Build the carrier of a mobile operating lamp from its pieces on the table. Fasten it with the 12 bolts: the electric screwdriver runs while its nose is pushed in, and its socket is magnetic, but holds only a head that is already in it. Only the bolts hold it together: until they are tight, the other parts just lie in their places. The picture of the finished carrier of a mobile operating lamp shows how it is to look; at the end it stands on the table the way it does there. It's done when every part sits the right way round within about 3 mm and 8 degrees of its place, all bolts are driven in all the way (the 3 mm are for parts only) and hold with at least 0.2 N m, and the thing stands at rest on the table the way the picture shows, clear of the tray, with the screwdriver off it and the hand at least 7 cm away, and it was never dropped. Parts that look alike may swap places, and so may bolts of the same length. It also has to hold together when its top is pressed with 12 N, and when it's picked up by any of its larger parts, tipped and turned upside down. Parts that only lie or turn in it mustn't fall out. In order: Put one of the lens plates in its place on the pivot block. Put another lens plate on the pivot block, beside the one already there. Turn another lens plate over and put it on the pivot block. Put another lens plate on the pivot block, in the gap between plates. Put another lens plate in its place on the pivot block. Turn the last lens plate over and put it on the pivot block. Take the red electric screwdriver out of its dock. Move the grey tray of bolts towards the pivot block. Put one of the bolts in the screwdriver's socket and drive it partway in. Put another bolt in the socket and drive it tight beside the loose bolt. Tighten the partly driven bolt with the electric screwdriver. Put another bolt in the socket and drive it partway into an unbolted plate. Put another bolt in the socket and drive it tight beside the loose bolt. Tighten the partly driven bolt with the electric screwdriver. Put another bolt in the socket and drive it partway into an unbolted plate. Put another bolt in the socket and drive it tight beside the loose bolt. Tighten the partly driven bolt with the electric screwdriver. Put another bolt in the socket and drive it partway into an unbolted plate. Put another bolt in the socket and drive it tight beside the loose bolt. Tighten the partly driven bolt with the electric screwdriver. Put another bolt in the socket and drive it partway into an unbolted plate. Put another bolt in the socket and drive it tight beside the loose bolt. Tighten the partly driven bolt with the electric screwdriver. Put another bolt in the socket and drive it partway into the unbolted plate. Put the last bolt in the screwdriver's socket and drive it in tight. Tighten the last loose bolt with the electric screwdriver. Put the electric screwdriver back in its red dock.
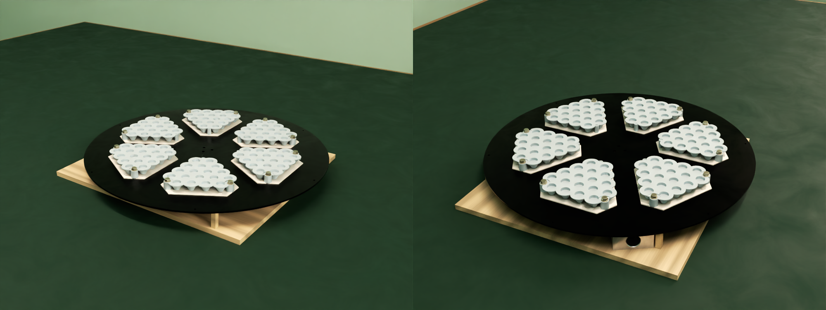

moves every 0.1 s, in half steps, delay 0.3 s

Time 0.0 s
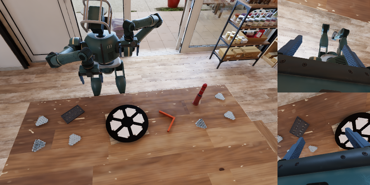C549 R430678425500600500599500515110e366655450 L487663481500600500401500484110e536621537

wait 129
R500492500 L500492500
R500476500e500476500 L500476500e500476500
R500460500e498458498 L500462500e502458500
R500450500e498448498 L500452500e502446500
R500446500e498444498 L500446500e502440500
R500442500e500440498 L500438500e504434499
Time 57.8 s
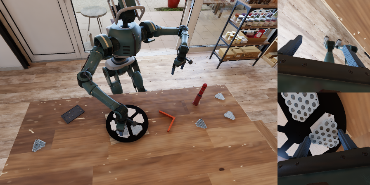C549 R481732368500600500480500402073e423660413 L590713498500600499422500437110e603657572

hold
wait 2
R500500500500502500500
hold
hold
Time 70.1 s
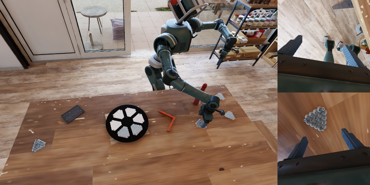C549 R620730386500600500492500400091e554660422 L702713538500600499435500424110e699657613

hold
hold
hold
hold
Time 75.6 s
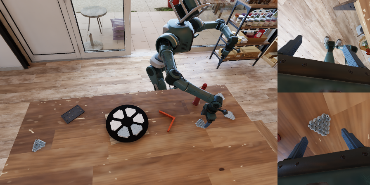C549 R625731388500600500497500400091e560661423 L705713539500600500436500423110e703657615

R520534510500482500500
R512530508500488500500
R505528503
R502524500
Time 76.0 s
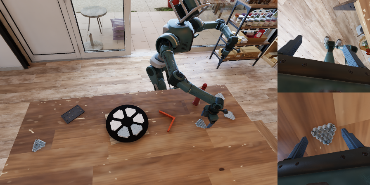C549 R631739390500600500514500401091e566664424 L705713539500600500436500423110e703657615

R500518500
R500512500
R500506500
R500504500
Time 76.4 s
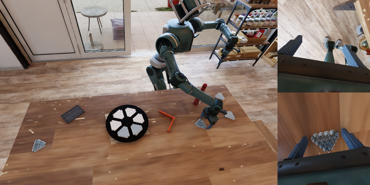C549 R632744391500600500520500402091e569667425 L705713539500600500436500423110e703657615

R500502500500500500495
hold
hold
R500498500500500500495
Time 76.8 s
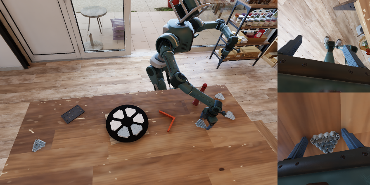C549 R632747391500600500520500402091e569668425 L705713539500600500436500423110e703657615

hold
R500500498500500500495
hold
R500500500500500500495
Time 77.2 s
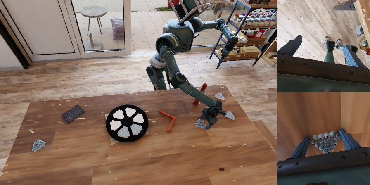C549 R632747391500600500520500402081e569668425 L705713539500600500436500423110e703657615

hold
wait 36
L500498498498498500500
R500494502 L497494495497494505500
R500484502 L492486489492486510482
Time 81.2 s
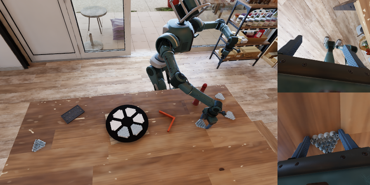C549 R632747391500600500520500402076e569668425 L705713539500600500436500423110e703657615

R500468500 L485476479485474515500
R502456500 L481468469480464523500
R502448502502496498500 L476462464479458529500
R503438505505492495500 L471460461478456533500
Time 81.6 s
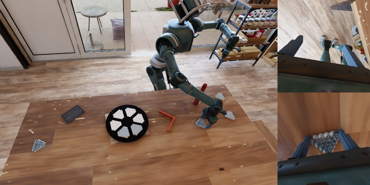C549 R632744391500600500520500402076e569667425 L703710537495600495442493419102e702657615

R502428510509486492500 L469458459479454537500
R505420513514478487500 L471454457480452543500
R510416516517472482500 L473452457483454546500
R510414520518470480500 L473450457486456548500
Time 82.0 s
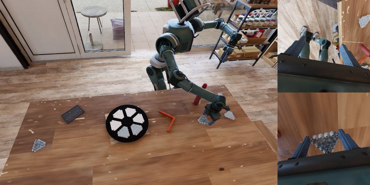C549 R633731392503600503524502403076e566663424 L698702529478594475475470408092e702657617

R509406525518468478500 L473448457488458550500
R508400527517466474500 L471448459488462551500
R507400531517466472500 L474450463491466553500
R507400533515466472500 L476450464493470555500e500500500
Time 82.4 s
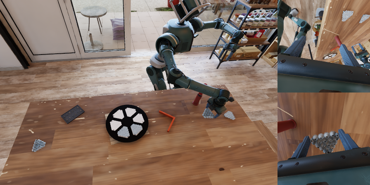C549 R635713396515598516545508411076e561657423 L691691520459579454521459411092e701657619

R509398535514466470500 L475448460493472557500
R513396534514468468500e494476501 L475446456496474560500
R511396534511470467500 L475444456497478562500e505512487
R509396533509470465500e496482501 L477444458497480564500
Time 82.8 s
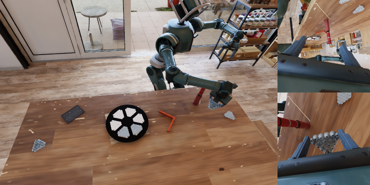C549 R637690403529590532568505426076e557653423 L685679511445556438557471423092e701658619

R509402535509472465500 L476446462499484566500e505524483
R513412540509474463500e498488500 L476448464499490562500
R514436556508474461500 L476462462500494551500
R518452574508476460500 L478466462500496539500
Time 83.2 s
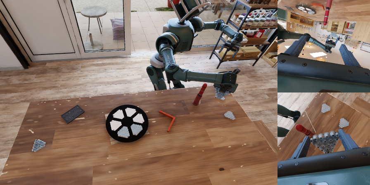C549 R639666411542578547582490444076e556649423 L680667502436526428576504435092e702659616

R523474589506478460500 L474478465499498527500
R526486597506478458500 L475488468499498516500
R525492599506480458500 L481496479
R523494599506482458500e478530503 L487500488
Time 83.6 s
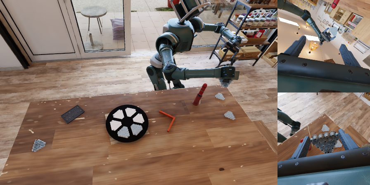C549 R643653424552561559585467459076e553649423 L674659494434504425572531438092e703664611

R522494596504484458500
R522496594502488459500 L498500500
R524498595501490457500
R525502599503490454500 L500500500
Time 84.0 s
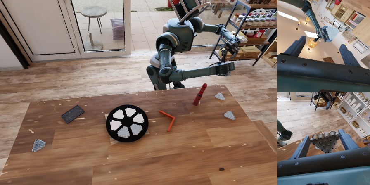C549 R648651444559544568577445469076e548656423 L671658490434500425571535439092e704666607

R521508602502492453500e507544505
R518514596501494455500 Le502498500
R517514582500496459500
R514512569501496465500
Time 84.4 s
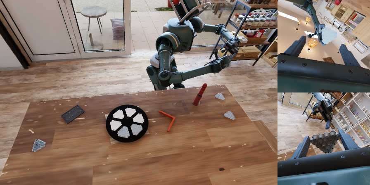C549 R654651468564520574554420475076e547664424 L671658490434501425571535439092e704666607

R512512547501498477500
R508508527500500488500
R502504512499500494500
hold
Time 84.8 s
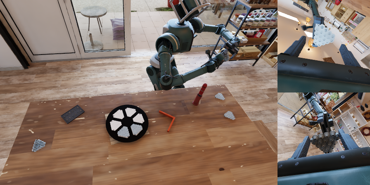C549 R657654485565502576530408476076e551675426 L671658490434501425571535439092e704666607

hold
hold
hold
hold
hold
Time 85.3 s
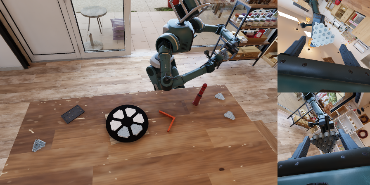C549 R658654487565500576526406477076e553678427 L671658490434501425571535439092e704666607

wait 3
L498500498
L494500493
L489500488
L484500483
L481498477
L478498472
L480500472
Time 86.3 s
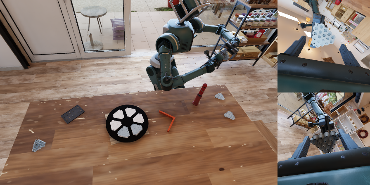C549 R658654487565500576526406477076e553678427 L669658488434501425571535439092e705666605

L483500477
L489500486
L492500491
L495500495
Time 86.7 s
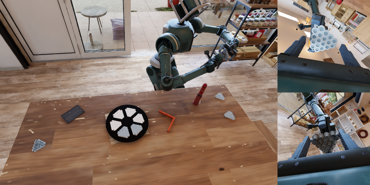C549 R658654487565500576526406477076e553678427 L665657483434501425571535438092e706666599

hold
hold
L500500500500500500495
hold
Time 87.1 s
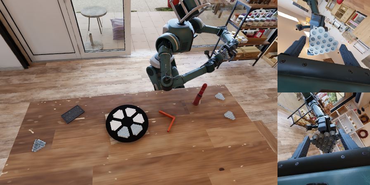C549 R658654487565500576526406477076e553678427 L663657481434501424571535439092e706666597

L500500500500500500495
hold
L500500500500500500495
hold
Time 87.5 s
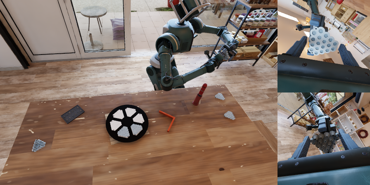C549 R658654487565500576526406477076e553678427 L663657481434501425571535439087e706666597

L500500500500500500495
hold
L500500500500500500495
hold
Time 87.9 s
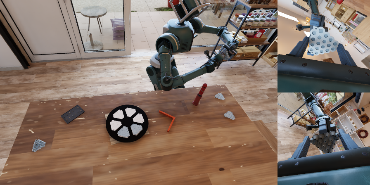C549 R658654487565500576526406477076e553678427 L663657480434501424571535439077e706666597

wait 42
R500500500500500500515
hold
hold
hold
hold
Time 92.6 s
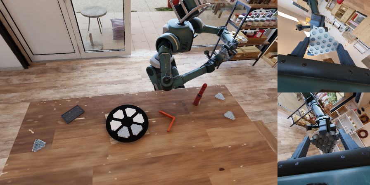C549 R658654487565500576526406477082e553678427 L663657481434501425571535439074e706666597

hold
R498500498 L500500502
R494502493 L503500504
R486500482 L505502505
R475498470500500502500 L506502507
R466494462502500510500 L506500509
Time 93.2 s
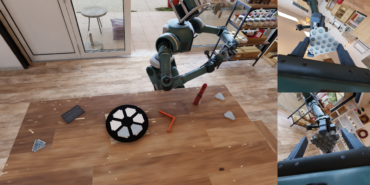C549 R658654486565500576526406477091e552678427 L663657481434501425571535439074e706666597

R458488458504502520500 L506498509
R454486456505502534500 L503500505
R449486453508504547500 L501500504
R443488451510508557500 L500500502
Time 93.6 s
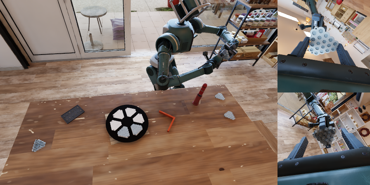C549 R652654480566502575531408476091e546677427 L664658482434501424571535439074e706666599

R435494452511510561500
R431500451511514563500
R432506449511518563500
R432506447509522563500
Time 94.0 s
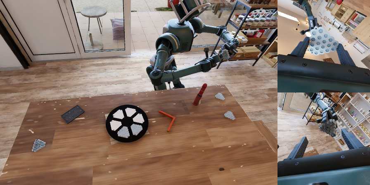C549 R639651469565521573561427468091e534665427 L664658483434501425571535439074e706666600

R431506445509524562500
R434510446506528560500
R436520450506532558500
R444536457504534556500
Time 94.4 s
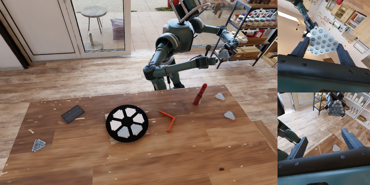C549 R626652460560542568580460454091e523657430 L664658483434501425571535439074e706666600

R454552467504536556500
R468568474501540555500
R479582478498542551500
R482588481498544549500
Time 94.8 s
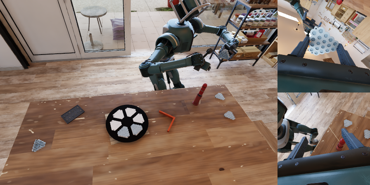C549 R611658448550566556573503431091e517653433 L664658483434501425571535439074e706666600

R482588483497546546500
R484586483495550544500
R486584482493552542500
R486586482490552539500
